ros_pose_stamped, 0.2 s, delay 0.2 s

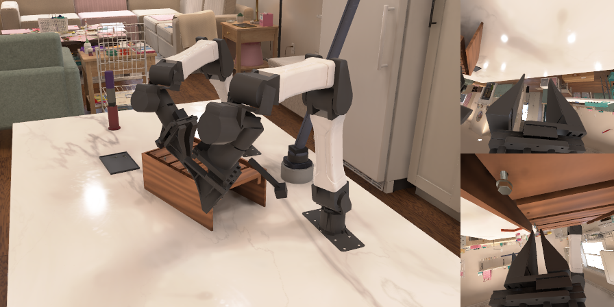R 369 62 896, -28 70 -65, -93 -37 0, 12. L 415 396 957, 46 -38 -80, 65 76 0, 45. Camera 699 1231 1443, -33 -86 -40, -93 36 0
right_pose: {position: {x: 0.3692, y: 0.0618, z: 0.8959}, orientation: {x: -0.753, y: 0.509, z: 0.345, w: 0.234}}
right_gripper: {position: 0.0121}
left_pose: {position: {x: 0.4148, y: 0.3956, z: 0.9566}, orientation: {x: 0.327, y: 0.892, z: -0.106, w: 0.294}}
left_gripper: {position: 0.0454}

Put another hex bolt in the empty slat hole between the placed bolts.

right_pose: {position: {x: 0.3884, y: 0.0362, z: 0.9182}, orientation: {x: -0.724, y: 0.564, z: 0.328, w: 0.224}}
right_gripper: {position: 0.0161}
left_pose: {position: {x: 0.4148, y: 0.3957, z: 0.9567}, orientation: {x: 0.327, y: 0.892, z: -0.106, w: 0.294}}
